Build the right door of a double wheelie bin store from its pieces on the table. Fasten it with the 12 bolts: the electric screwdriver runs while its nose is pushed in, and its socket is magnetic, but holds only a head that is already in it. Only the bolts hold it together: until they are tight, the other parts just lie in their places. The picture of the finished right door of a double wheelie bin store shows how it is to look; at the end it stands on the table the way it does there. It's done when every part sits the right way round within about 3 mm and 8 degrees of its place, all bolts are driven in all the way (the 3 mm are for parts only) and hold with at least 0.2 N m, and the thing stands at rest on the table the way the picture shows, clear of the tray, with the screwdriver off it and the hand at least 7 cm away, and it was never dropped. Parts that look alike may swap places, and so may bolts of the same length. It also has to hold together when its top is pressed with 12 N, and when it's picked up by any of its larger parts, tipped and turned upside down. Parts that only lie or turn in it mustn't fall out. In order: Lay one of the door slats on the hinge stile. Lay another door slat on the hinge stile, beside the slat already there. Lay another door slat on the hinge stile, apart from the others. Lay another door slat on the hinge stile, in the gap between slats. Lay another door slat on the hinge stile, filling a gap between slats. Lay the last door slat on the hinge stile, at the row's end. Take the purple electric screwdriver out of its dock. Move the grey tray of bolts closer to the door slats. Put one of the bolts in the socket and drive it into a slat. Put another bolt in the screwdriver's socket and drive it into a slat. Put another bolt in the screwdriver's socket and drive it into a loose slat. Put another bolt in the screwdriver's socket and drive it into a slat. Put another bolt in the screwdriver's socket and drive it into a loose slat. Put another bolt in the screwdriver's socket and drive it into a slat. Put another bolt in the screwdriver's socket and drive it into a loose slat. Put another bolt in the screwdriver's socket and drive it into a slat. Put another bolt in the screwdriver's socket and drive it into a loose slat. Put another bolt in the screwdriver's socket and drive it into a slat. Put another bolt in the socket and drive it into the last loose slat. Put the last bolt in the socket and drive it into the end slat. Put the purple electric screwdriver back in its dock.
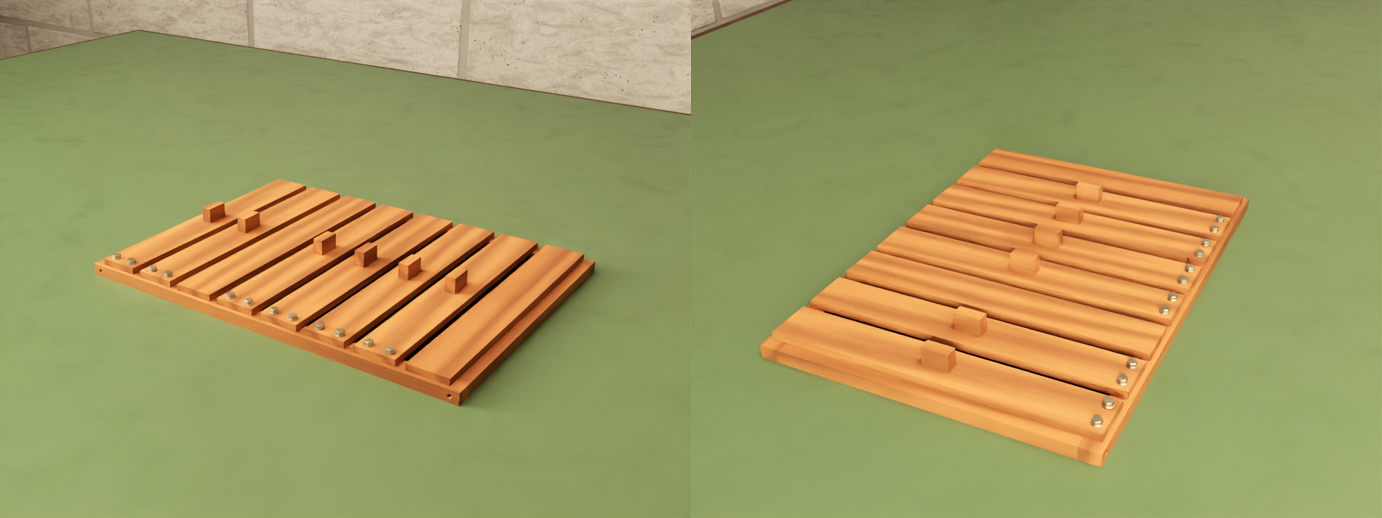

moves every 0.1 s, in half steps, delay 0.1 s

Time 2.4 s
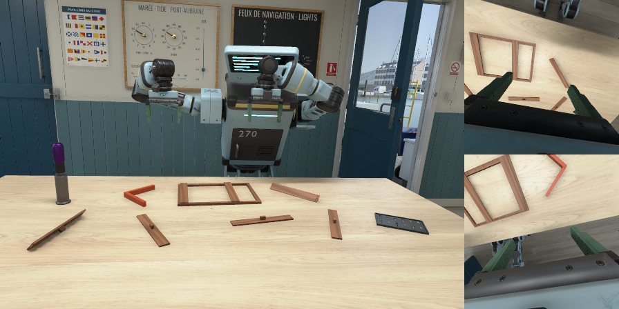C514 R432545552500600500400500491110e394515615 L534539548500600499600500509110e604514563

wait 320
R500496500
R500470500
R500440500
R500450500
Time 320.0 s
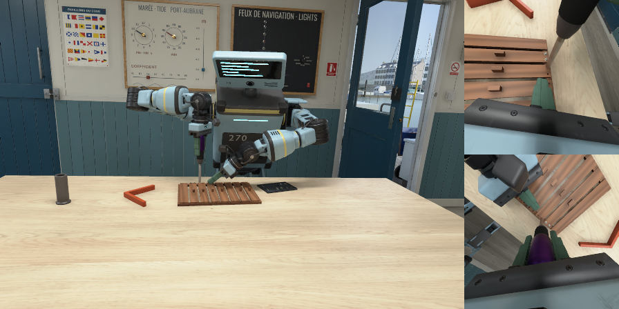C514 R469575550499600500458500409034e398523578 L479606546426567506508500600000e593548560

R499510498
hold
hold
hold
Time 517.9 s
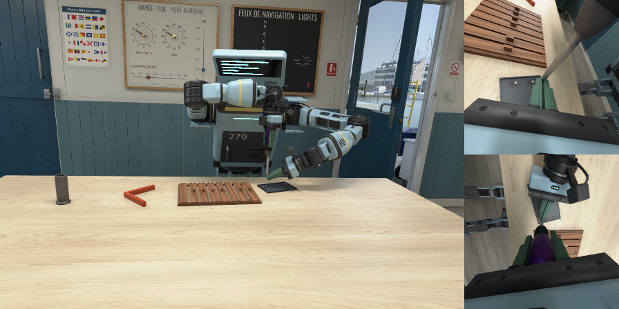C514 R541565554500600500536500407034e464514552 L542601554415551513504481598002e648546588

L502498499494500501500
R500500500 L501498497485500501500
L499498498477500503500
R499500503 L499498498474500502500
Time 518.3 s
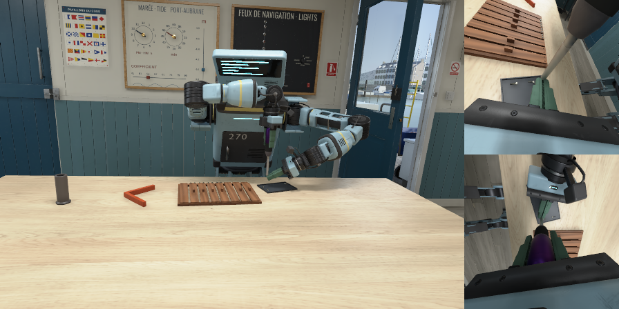C514 R541565553500600500536500407034e464515552 L542601554415552510504487599002e649546589

L501498497480500501500
hold
hold
hold
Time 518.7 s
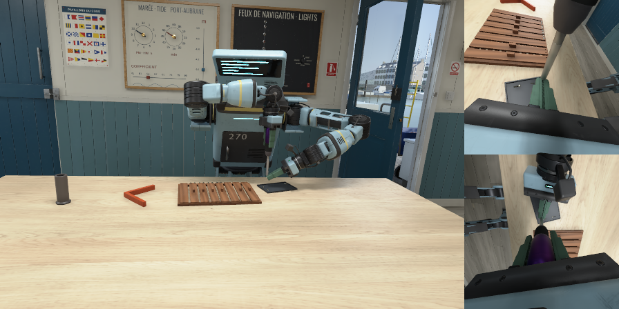C514 R541565554500600500536500407034e464514552 L542600553415552503504500600002e650546591

hold
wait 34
L500500500498500501514
L500500500498500501508
hold
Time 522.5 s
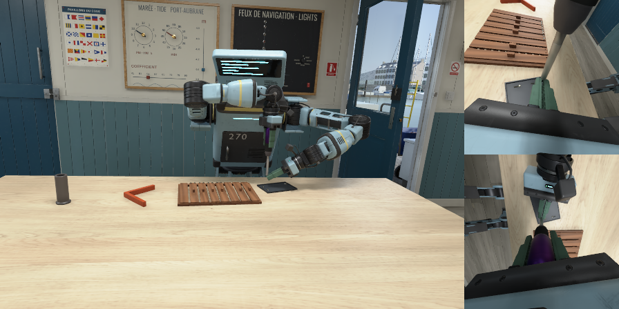C514 R541565554500600500536500407034e464515552 L542600553415552503504501600010e650546591

hold
L504498500
L518490500
R492496502500506500500 L521482496502500499491
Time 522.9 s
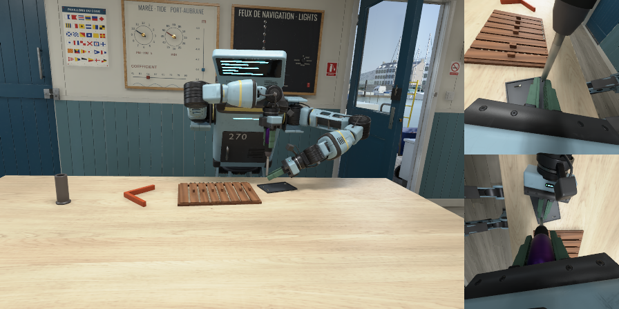C514 R541565554500600500536500407034e464515551 L542600553415552503504501600010e651546591

R472496503500520500500 L499480489500500496500
R449494501500534500500e448486504 L466484481498502492500
R426492499500550500500 L435492477499504489500
R411492502500560500500 L416500475500504487500
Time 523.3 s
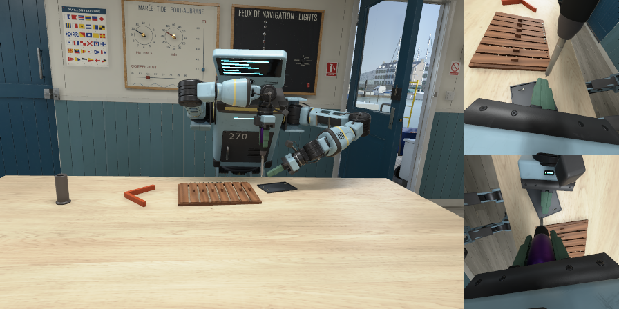C514 R534565554500600500519500402034e458513552 L540596550417555504505501600000e649542589

R406492504500564500500e407488520 L410508476500504487500e411460419
R407492506500562500500 L409508474498502487500
R411498506501558502500 L411508473498502487500
R428506504501548502500e429496524 L419510476498502487500
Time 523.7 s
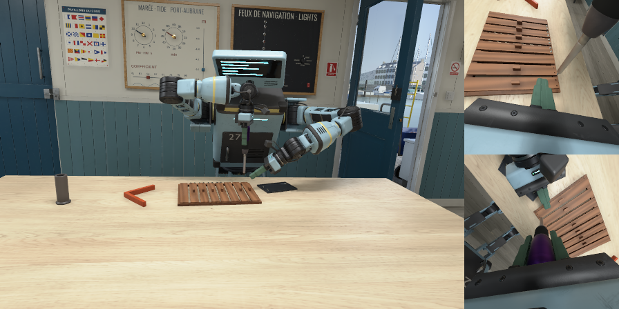C514 R514564555500600499473500404034e439511556 L521598545422563506508500600000e631535573

R459518503502524499500 L440524483500502491500
R487520502500506500500 L464532491
L486534498
R503500501 L497528499
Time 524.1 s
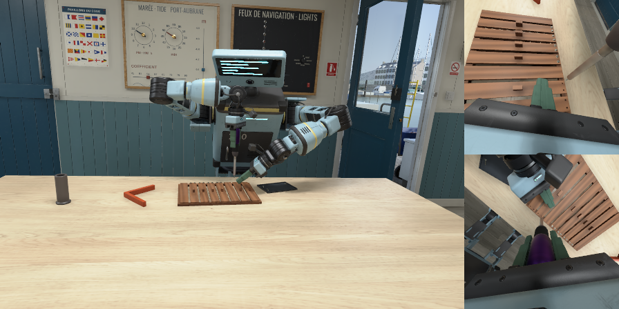C514 R506567555500600500457500409034e429512559 L509604542426567507509500600000e615535565

L500518500
L498510501499500498500
L500508500
hold
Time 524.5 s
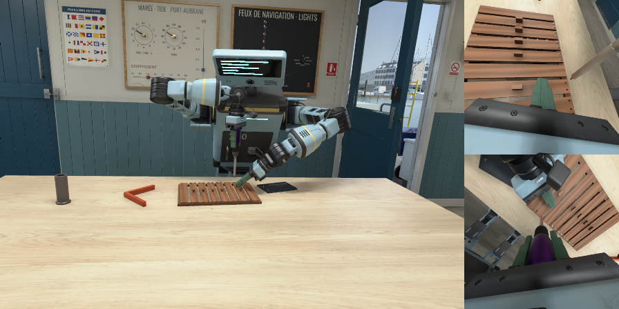C514 R506567556500600500458500409034e429512559 L509606542426567506509500600000e615536564

hold
hold
hold
hold
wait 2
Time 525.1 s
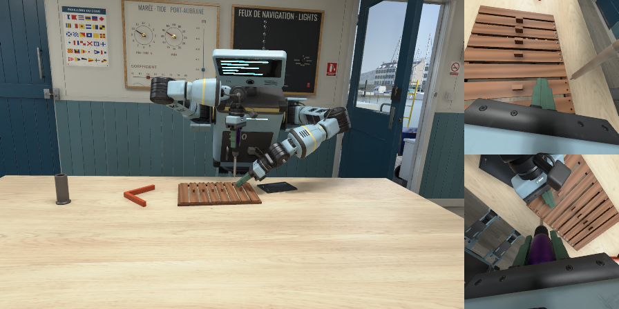C514 R506567556500600500458500409034e429512559 L509606542426567506509501600000e615536564

hold
hold
hold
hold
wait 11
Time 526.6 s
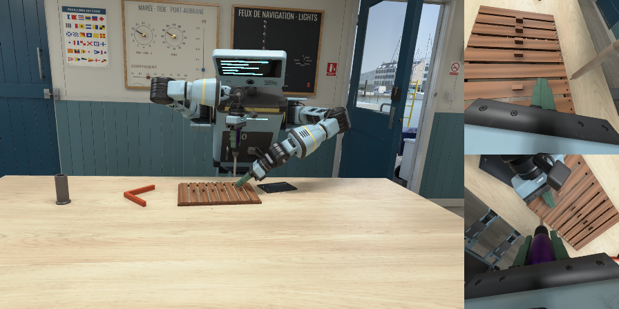C514 R506567556500600500458500409034e429512559 L509606542426567506509501600000e615536564

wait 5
R500502500
R500506500
R500512500
R500518500
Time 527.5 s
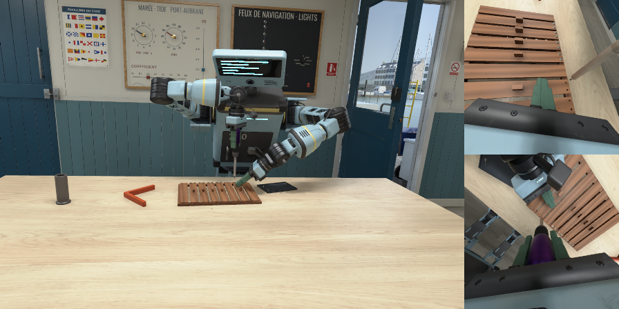C514 R506568556500600500458500409034e429513558 L509606542426567506509501600000e615536564

R499520498
R499514498
R500510500
R500508500
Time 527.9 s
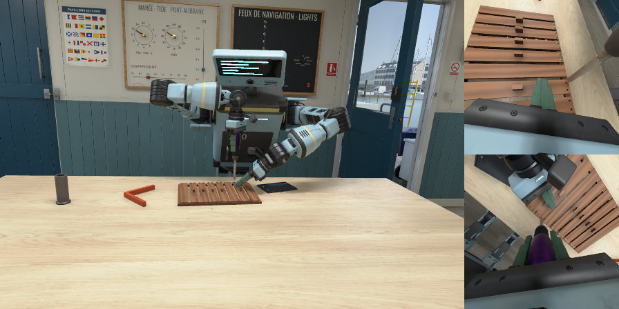C514 R506572556500600500458500409034e429515558 L509606541426567506509501600000e615536564

R500506500
hold
hold
hold
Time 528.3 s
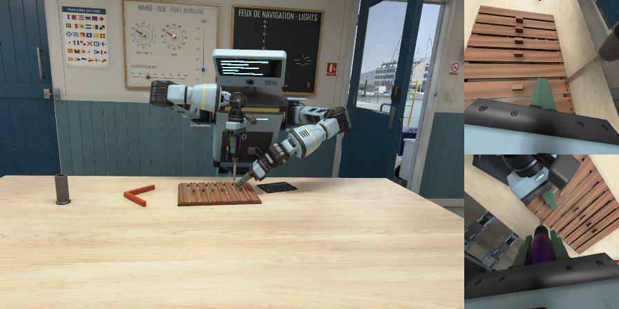C514 R506573556500600500458500409034e429515557 L509606541426567506509501600000e615536564

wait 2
R499504498
R499510498
R500514500
R500516500
hold
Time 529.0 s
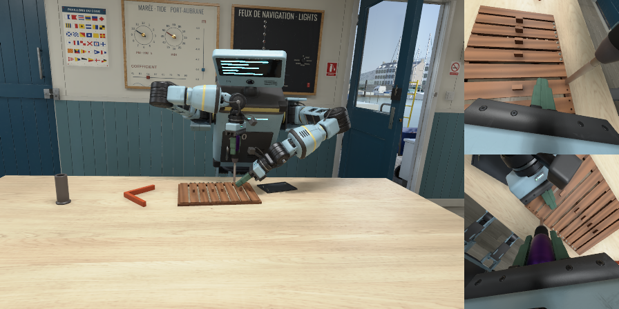C514 R506575556500600500458500409034e429516557 L509606542426567506509501600000e615536564

hold
hold
hold
hold
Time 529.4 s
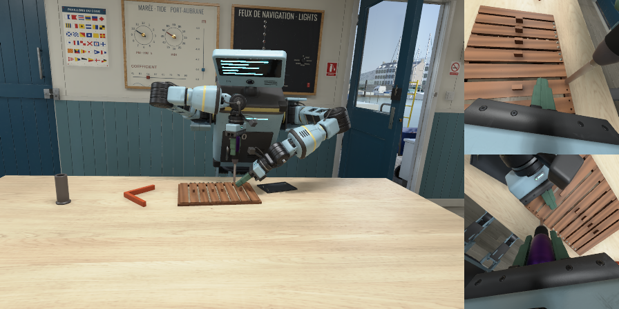C514 R506575556500600500458500409034e429517557 L509606542426567506509501600000e615536564

hold
hold
R499510498
hold
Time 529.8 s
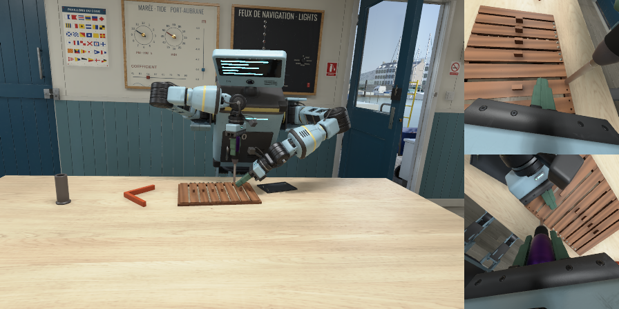C514 R506575556500600500458500409034e429517557 L509606542426567506509501600000e615536564

hold
hold
hold
R500510500
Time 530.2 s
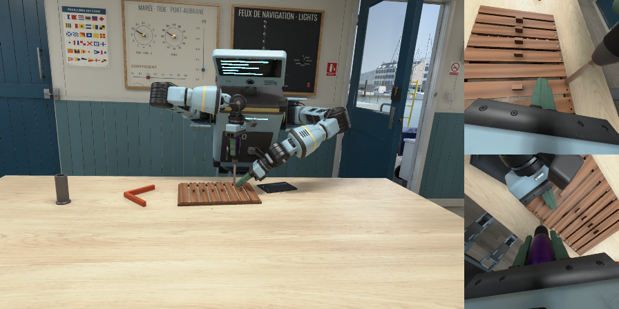C514 R506576556500600500458500409034e429517557 L509606542426567506509501600000e615536564

hold
hold
hold
hold
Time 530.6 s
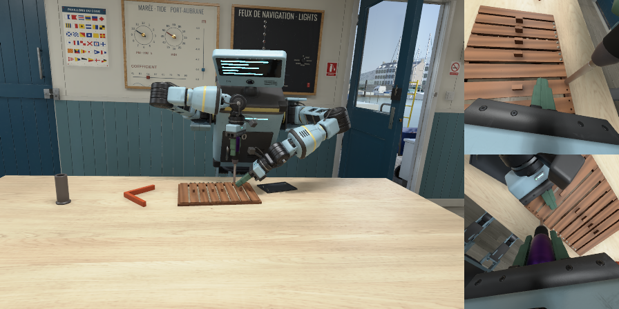C514 R506576556500600500458500409034e429517557 L509606542426567506509501600000e615536564

R499510498
hold
hold
hold
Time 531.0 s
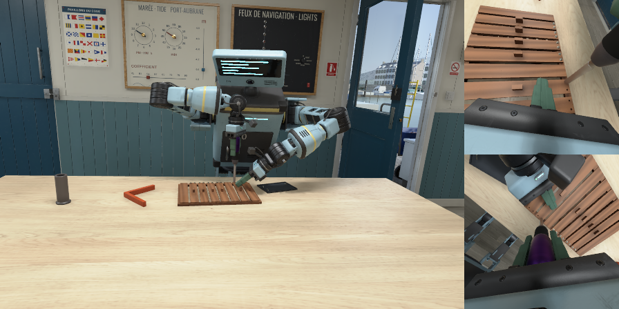C514 R506576556500600500458500409034e429517557 L509606542426567506509501600000e615536564

R500510500
hold
hold
hold
